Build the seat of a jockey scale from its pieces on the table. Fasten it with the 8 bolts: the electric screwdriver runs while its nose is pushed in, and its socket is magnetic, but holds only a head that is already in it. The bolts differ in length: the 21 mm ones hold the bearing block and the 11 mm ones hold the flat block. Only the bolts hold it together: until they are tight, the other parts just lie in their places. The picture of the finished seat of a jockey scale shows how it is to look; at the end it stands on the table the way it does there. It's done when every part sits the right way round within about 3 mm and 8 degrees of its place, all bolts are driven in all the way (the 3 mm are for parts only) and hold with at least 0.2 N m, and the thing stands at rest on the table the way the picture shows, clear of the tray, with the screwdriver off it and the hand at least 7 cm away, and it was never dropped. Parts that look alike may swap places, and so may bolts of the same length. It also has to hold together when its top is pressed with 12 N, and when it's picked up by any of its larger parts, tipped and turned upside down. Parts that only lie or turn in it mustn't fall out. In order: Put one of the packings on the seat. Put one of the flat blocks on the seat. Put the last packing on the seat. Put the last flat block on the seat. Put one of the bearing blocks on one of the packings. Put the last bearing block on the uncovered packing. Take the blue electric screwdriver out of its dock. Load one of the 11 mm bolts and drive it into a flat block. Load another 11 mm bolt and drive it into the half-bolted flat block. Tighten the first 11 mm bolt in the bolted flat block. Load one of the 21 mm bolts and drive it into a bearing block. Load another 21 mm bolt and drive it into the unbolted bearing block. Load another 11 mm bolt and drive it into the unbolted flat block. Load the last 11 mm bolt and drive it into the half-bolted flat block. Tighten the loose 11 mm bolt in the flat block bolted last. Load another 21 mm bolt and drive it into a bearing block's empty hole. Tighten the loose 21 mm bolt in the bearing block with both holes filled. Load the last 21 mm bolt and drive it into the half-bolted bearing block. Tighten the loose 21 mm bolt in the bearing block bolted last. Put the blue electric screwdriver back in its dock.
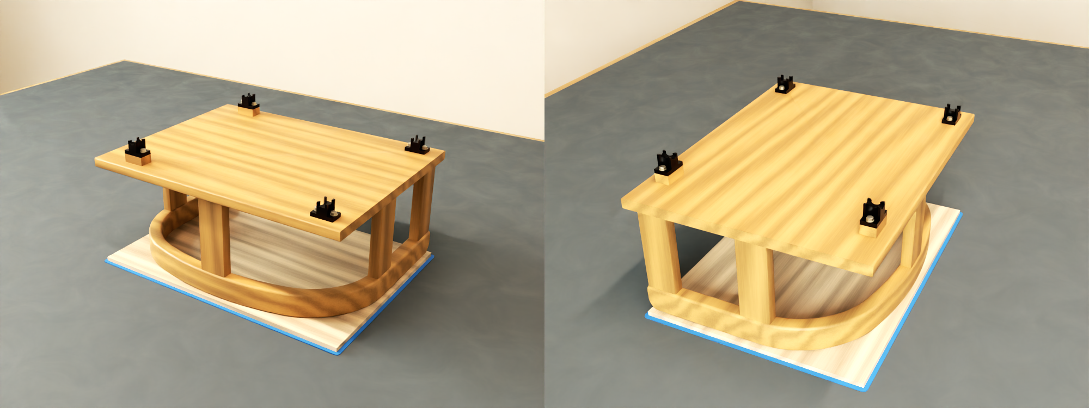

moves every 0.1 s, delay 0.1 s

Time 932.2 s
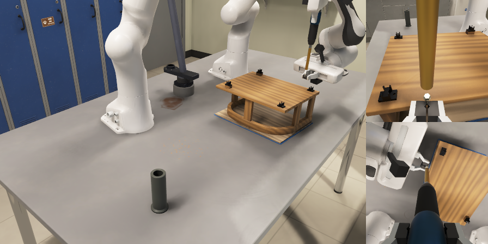C528 R618558552501600500450500413034e499503530 L617612552419519445444500583002e608507632

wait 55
R500501500
R500503500
R500505500
R501506499
R501505499
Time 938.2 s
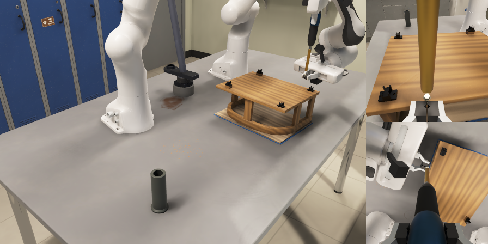C528 R618559552501600500450500413034e499503530 L617612552419519445444500583002e608507632

R500504500
R500502501
R500501500
R500501500
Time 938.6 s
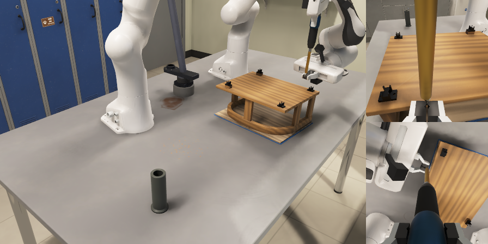C528 R618561552501600500450500413034e499503530 L617612552419519445444500583002e608507632

R500501500
R499501501
R498501501
R499501500
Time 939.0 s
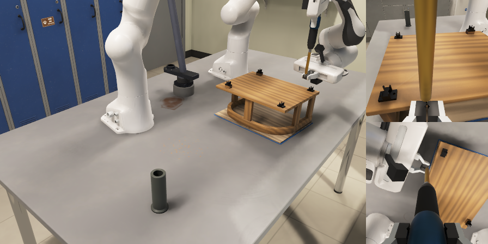C528 R618562552501600500450500413034e499503530 L617612552419519445444500583002e608507632

R500501498
R499500499500500500500
R498500501
R500500501
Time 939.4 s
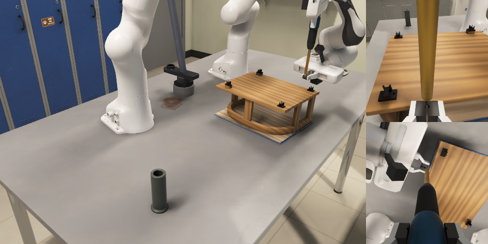C528 R617562552501600500450501413034e499502530 L617612552419519445444500583002e608507632

R502501500
R502501500
R500501502
hold
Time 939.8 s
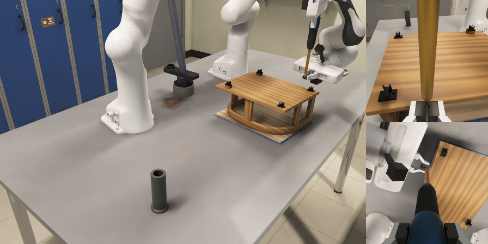C528 R618562552500600500450500413034e499503530 L617612552419519445444500583002e608507632

hold
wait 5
R500501500
R500501499
R500502499
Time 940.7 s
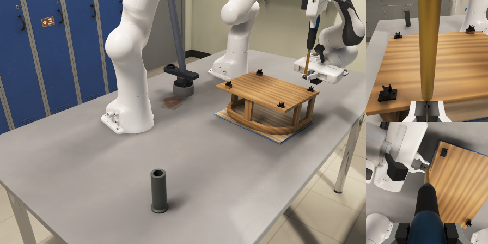C528 R617562552501600499450499413034e499503530 L617612552419519445444500583002e609507632

R500504499
R500506499
R501507499
R501507500
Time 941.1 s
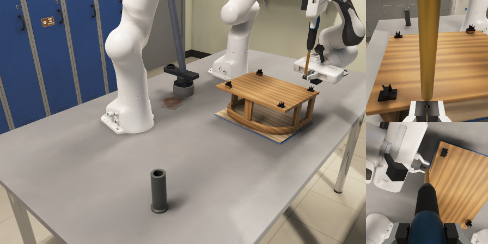C528 R617563552501600499450500413034e499503530 L617612552419519445444500583002e609507632

R501507500
R500504500
R500502500
R500500500
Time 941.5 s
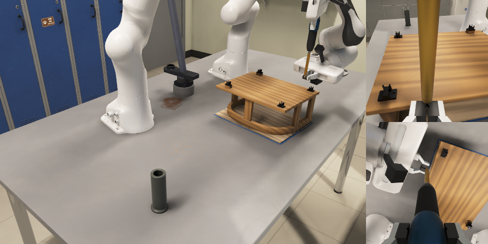C528 R618564552500600499451500413034e500503530 L617612552419519445444500583001e609507632

R500499499
R500499499
R500500499
hold
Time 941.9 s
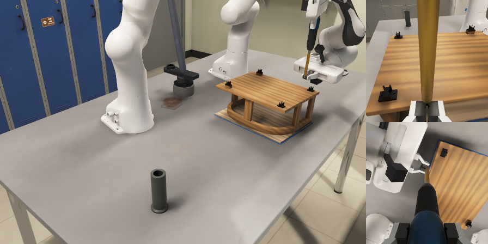C528 R618563552501600499450500413034e499503530 L617612552419519445444500583002e608507632

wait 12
L500500500500500500514
L500500500500500500512
hold
L500499500
